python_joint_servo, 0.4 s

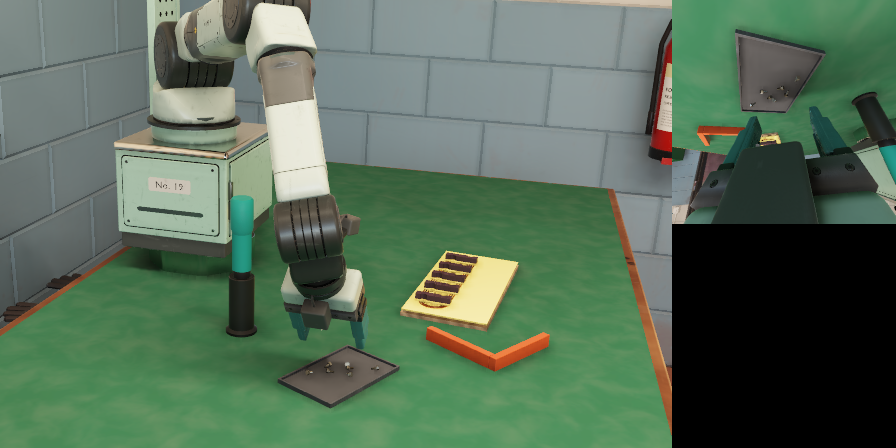R joints 51 68 -6 74 27 69 20, 345 -377 66, 2 56 -83, -100 3 0, 70. Camera 577 -1385 552, -21 93 -31, 97 24 4
arm.servo_j([0.885, 1.185, -0.102, 1.300, 0.478, 1.200, 0.356])
arm.gripper.move(0.070)

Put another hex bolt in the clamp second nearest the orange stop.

arm.servo_j([0.825, 1.322, -0.092, 1.030, 0.262, 1.475, 0.158])
arm.gripper.move(0.056)
